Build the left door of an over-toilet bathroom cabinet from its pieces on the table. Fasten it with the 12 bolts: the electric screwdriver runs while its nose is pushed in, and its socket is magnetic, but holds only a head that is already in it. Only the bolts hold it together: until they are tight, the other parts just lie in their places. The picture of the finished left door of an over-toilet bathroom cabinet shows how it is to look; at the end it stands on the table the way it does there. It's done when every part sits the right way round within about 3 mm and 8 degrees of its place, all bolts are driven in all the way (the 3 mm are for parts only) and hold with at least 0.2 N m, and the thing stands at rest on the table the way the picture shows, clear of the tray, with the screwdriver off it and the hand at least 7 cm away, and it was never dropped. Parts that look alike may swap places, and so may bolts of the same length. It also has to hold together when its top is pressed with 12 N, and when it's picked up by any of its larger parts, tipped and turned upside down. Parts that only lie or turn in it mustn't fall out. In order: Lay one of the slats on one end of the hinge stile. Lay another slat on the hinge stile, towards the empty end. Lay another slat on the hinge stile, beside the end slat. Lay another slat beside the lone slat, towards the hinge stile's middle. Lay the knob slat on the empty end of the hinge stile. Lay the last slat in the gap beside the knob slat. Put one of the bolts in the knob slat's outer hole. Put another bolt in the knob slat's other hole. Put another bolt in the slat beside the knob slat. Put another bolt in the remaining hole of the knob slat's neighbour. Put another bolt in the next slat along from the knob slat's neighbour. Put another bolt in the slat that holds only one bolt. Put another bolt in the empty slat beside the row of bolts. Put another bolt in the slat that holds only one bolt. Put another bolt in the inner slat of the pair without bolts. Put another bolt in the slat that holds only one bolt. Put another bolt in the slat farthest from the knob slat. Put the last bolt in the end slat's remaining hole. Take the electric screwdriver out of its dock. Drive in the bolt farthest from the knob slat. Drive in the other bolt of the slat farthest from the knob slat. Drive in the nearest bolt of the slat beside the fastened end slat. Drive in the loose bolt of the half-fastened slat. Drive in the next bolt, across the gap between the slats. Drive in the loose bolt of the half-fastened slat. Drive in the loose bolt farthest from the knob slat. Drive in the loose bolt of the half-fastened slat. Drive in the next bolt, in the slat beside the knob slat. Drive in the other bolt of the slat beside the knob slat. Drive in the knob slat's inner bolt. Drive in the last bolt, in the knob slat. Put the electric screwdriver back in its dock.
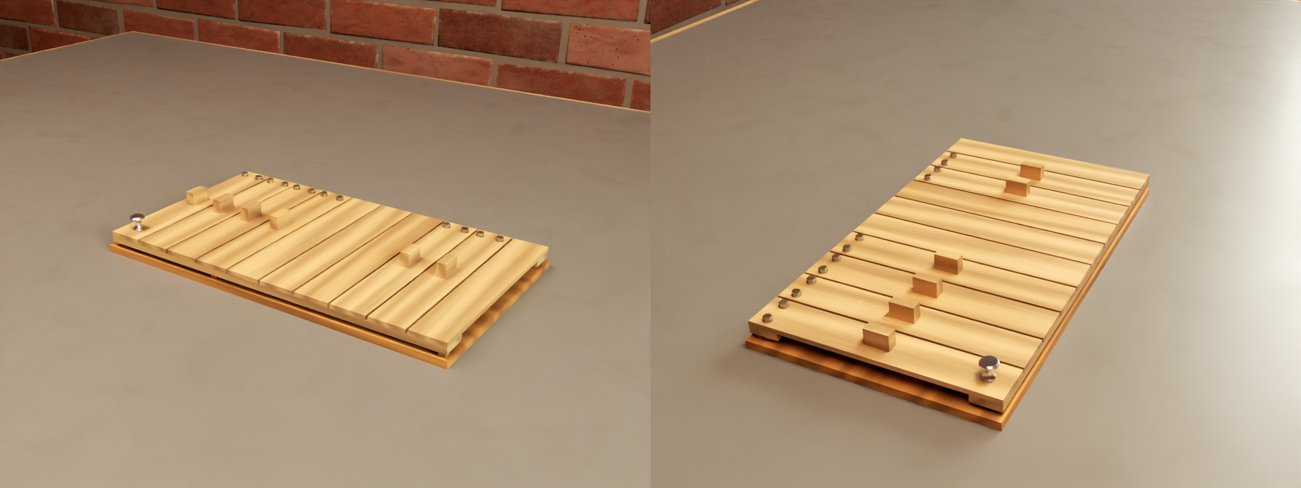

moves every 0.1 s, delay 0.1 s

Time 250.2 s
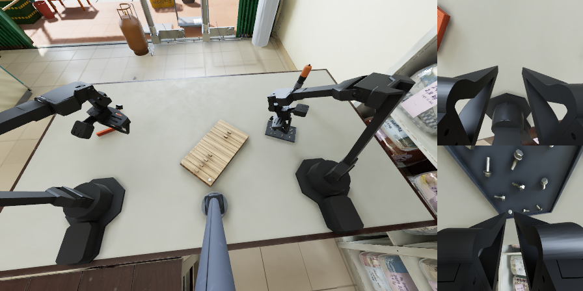C560 R586656359552580470549502587011 L406629341507600501593494465034 E494560

hold
hold
hold
hold
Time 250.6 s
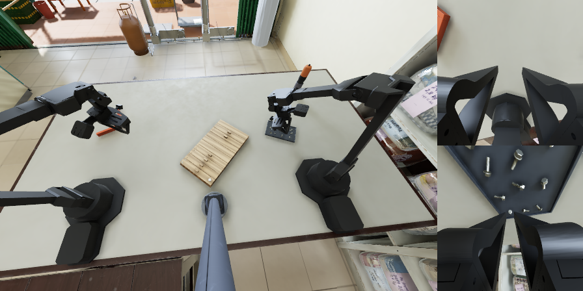C560 R586656359552580470549502587011 L406629341507600501593494465034 E494560

hold
hold
hold
hold
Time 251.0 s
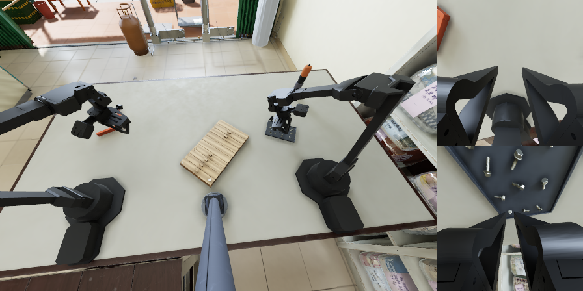C560 R586656359552580470549502587011 L406629341507600501593494465034 E494560

hold
hold
hold
R502498501
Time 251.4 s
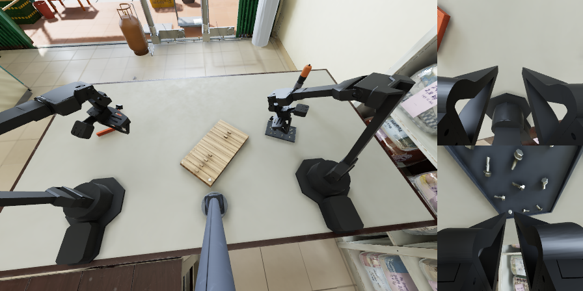C560 R587656359552580470549502587011 L406629341507600501593494465034 E494560

R506499499501500501500
R511500496502500502500
R514502495
R513503496503501502500
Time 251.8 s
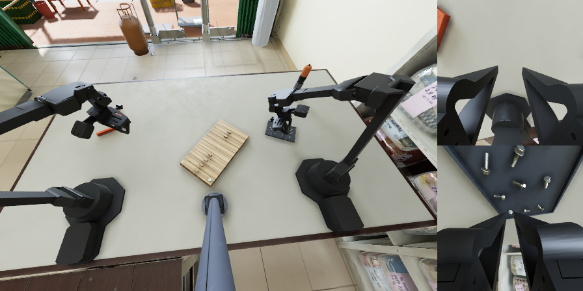C560 R588657358552580469549502587011 L406629341507600501593494465034 E494560

R510507497502501501500
R507509498501501500500
R504508499
R502506500500501499500
